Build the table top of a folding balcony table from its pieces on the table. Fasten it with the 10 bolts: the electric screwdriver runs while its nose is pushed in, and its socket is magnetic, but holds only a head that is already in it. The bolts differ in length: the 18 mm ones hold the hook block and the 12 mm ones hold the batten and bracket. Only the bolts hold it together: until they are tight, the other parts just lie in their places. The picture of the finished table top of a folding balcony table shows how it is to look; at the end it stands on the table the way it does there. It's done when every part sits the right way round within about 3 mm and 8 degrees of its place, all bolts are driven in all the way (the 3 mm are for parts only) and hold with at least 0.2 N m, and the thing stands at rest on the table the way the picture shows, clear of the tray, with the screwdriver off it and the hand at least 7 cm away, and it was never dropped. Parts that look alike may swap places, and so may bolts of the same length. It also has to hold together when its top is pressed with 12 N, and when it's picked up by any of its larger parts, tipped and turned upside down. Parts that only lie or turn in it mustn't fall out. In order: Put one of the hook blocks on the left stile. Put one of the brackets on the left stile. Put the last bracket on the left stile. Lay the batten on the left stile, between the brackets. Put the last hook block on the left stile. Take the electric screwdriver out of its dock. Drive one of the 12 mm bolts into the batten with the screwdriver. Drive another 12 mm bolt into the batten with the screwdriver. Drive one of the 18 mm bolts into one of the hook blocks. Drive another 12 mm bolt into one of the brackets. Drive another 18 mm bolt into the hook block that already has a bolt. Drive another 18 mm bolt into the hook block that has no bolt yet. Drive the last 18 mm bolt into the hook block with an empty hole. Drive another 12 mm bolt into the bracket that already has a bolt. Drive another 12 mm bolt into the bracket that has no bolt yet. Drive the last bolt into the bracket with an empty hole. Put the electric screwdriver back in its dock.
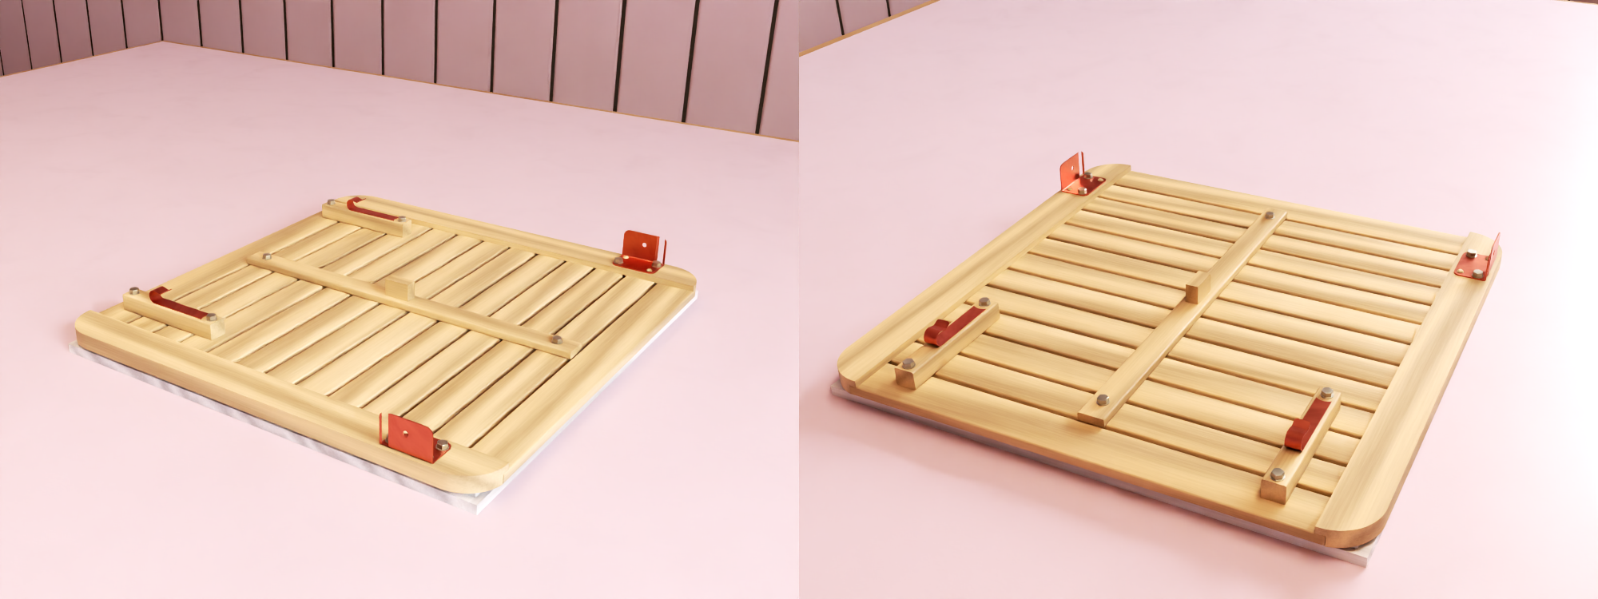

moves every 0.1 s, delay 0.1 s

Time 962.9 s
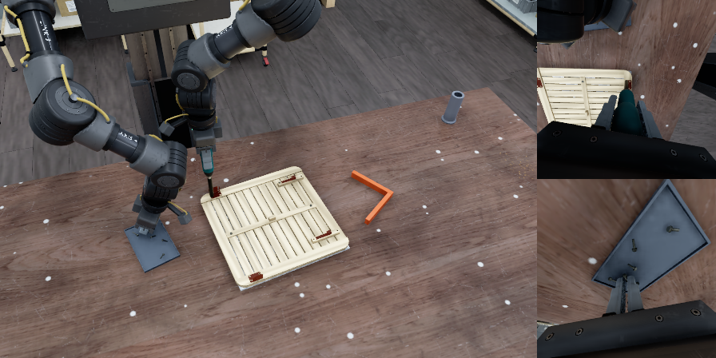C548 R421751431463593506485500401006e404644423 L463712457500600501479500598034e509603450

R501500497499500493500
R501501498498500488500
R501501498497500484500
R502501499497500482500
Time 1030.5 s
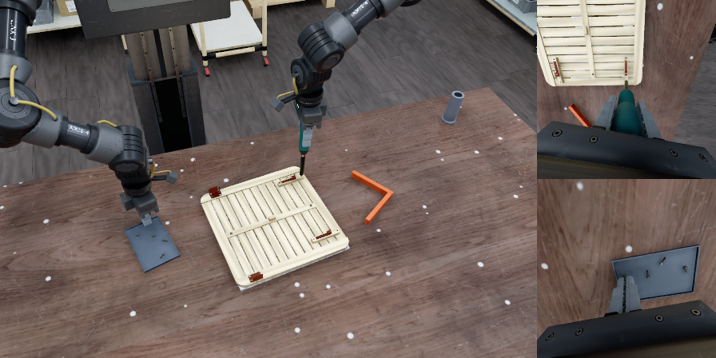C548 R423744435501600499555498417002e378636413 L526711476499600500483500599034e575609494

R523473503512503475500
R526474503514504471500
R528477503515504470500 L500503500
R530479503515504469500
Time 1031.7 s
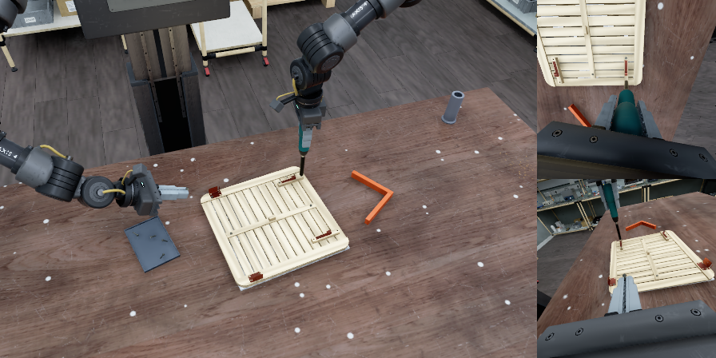C548 R455719438586534538541498409002e346655425 L526711476500600500483500599034e575610494

R522490500508501487500
R518492501505500492500 L501504501
R511495501 L500504501
hold
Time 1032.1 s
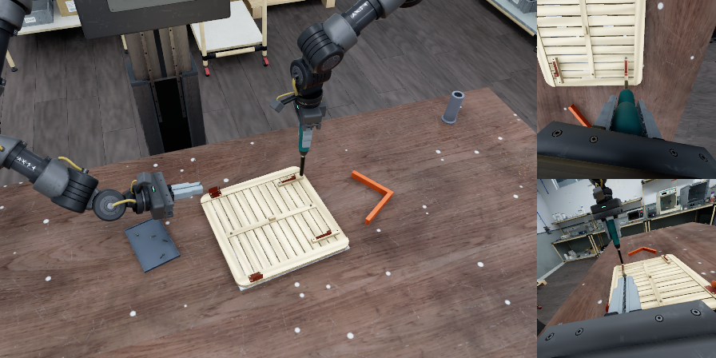C548 R462715438590517539540500408002e350660428 L526711476500600500483500599034e575610494

hold
hold
hold
L501504500
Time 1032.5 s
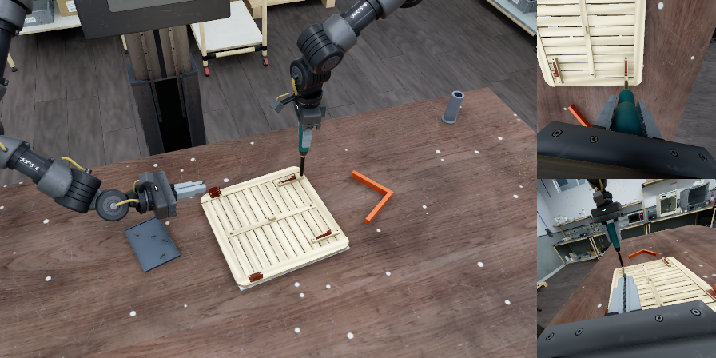C548 R463715438590516540540500408002e351661428 L526712476500600500483500599034e575610494

hold
hold
L500503501
hold
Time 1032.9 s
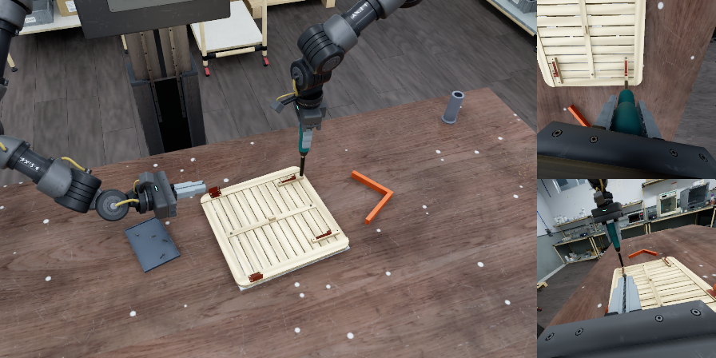C548 R463715438590516540540500408002e351661428 L526712476500600500483500599034e575610494

L500504501
hold
hold
hold
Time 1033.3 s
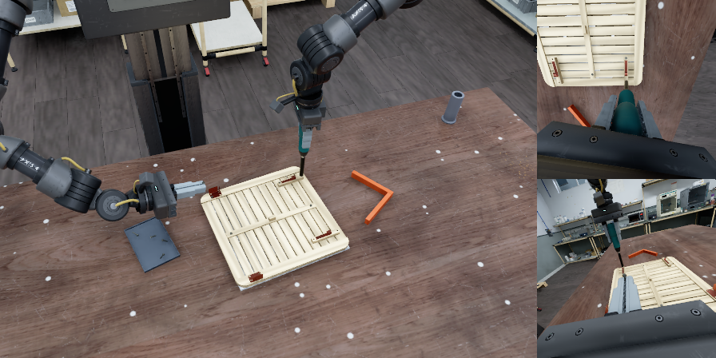C548 R463715438590516540540500408002e351661428 L526712476500600500483500599034e575610494

hold
L501503500
hold
hold
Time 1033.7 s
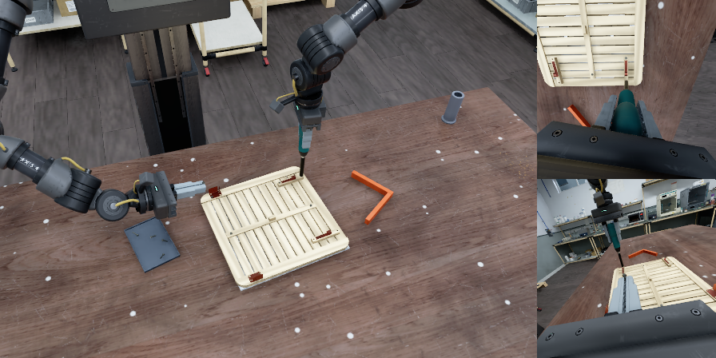C548 R463715438590516540540500408002e351661428 L526712476500600500483500599034e575610494

hold
hold
L501504500
hold
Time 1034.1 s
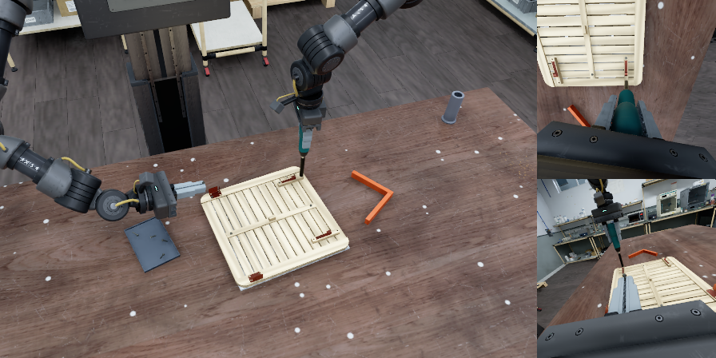C548 R463715438590516540540500408002e351661428 L526712476500600500483500599034e575610494

hold
L500503501
hold
hold
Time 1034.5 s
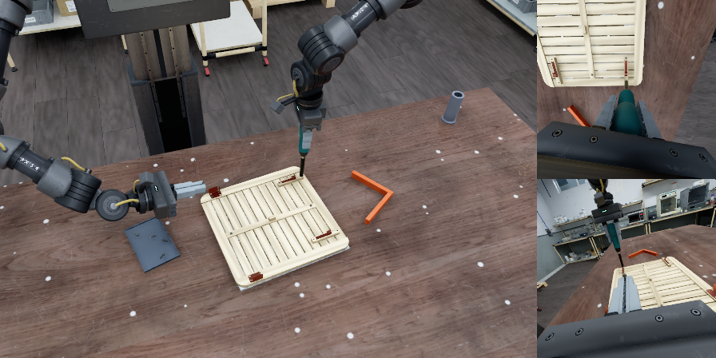C548 R463715438590516540540500408002e351661428 L526712476499600500483500599034e575610494

L500504500
hold
hold
hold
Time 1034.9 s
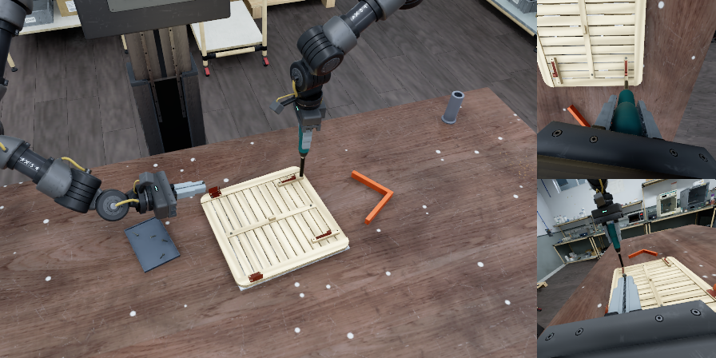C548 R463715438590516540540500408002e351661428 L526713476500600500483500599034e574611494

hold
hold
hold
hold
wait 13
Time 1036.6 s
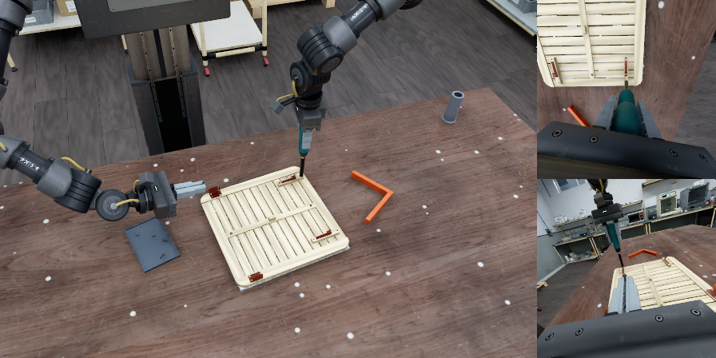C548 R463715438590516540540500408002e351661428 L526713476500600500483500599034e574611494

hold
L500502500500499500500
L500499501500497500500
L500497501500496500500
L500494501500497500500
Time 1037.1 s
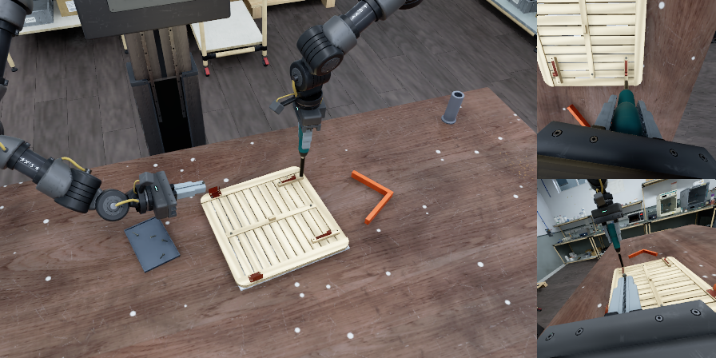C548 R463715438590516540540500408002e351661428 L526712476500600500481500598034e574610494

L500493501
L500493500
hold
L499498500
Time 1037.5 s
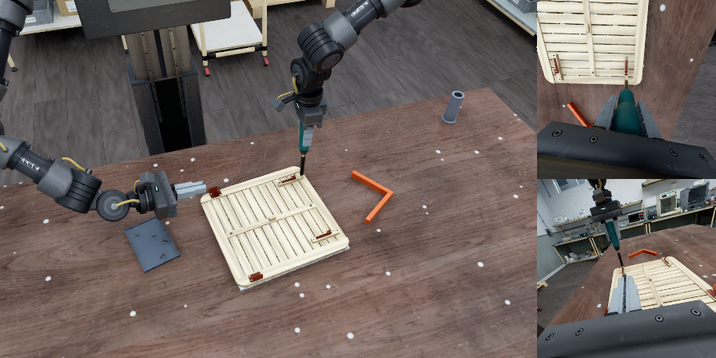C548 R463715438590516540540500408002e351661428 L526710476500600500479500598034e575609494

hold
L500499500
hold
hold
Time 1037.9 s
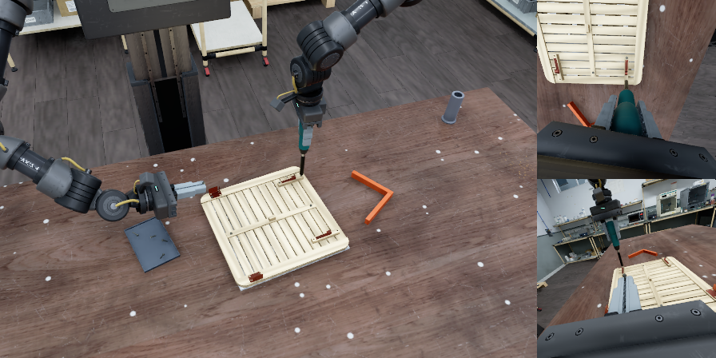C548 R463715438590516540540500408002e351661428 L526710476500600500479500598034e575609494

hold
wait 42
L500497500
L500492500
L500485500500499500500
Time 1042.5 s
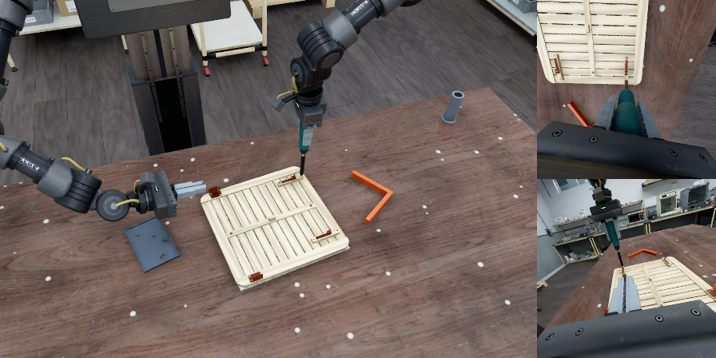C548 R463715438590516540540500408002e351661428 L526709476500600500479500598034e575608494

L498475499500498500500
L494467497500496500500
L487460492500491500500
L480457488500485500500
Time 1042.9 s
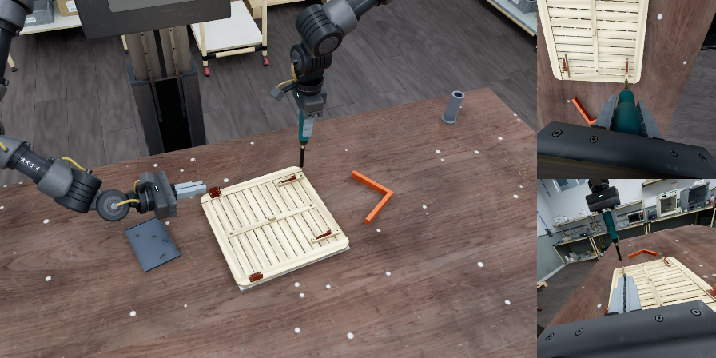C548 R463715438590516540540500408002e351661428 L525700475500600500475500597034e575603494

L472457483500478500500e478463473
Re500500500 L466460480500473500500
L462463477500469500500
L461466477501467500500
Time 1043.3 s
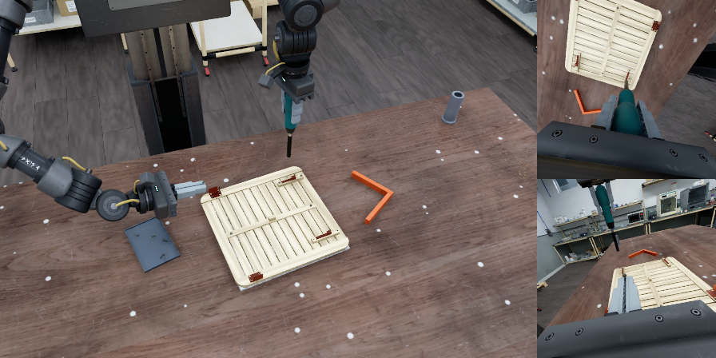C548 R463715438590516540540500408002e352660428 L514684468499600500447500585034e568590485

L460468476500466500500e463470472
L460473477500466500500
L459477476500465500500
L459480475500465500500
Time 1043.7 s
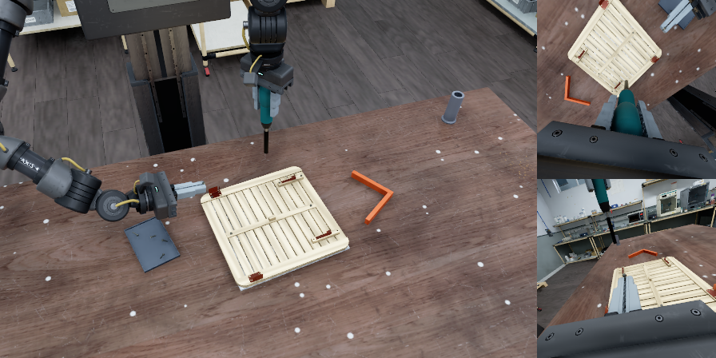C548 R463715438590516540540500408002e351661428 L499673459500600501416499554034e554579474

L459484475500465500500
L460487476499466500500e461490479
L460489476499466500500
L460491477499466500500
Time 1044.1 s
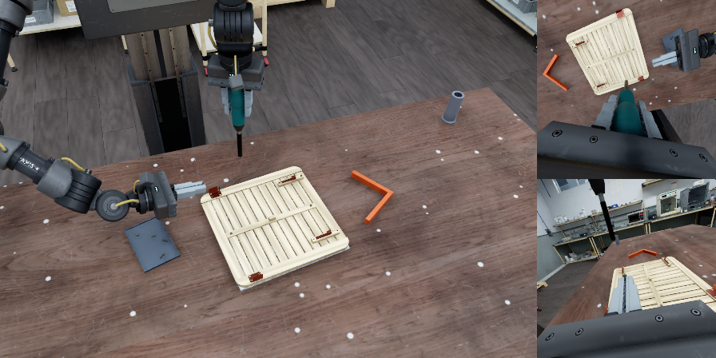C548 R463715438590516540540500408002e351661428 L481667449500600500400500505034e536573464

L460495478500467500500
L463499479500470500500
L469503482500475500500
L477507486499481500500
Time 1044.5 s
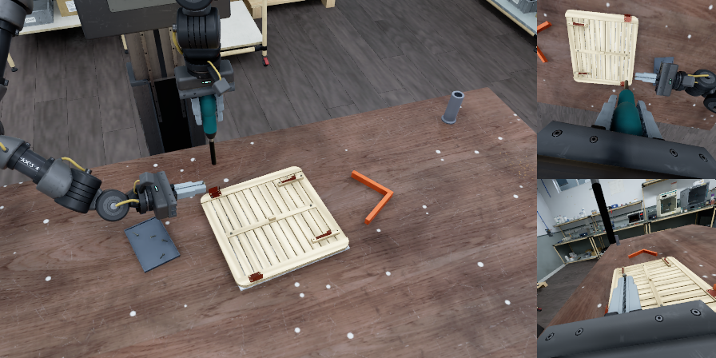C548 R463715438590516540540500408002e351661428 L468666441500600501405500469034e525574458

L486511492499488500500
L493513497500493501500
L498511499
L500508500500499500500
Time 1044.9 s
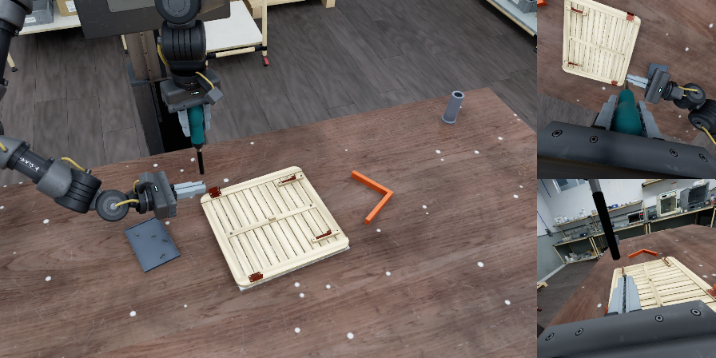C548 R463715438590516540540500408002e351661428 L463670438499600501411500454034e518579455

hold
hold
hold
hold
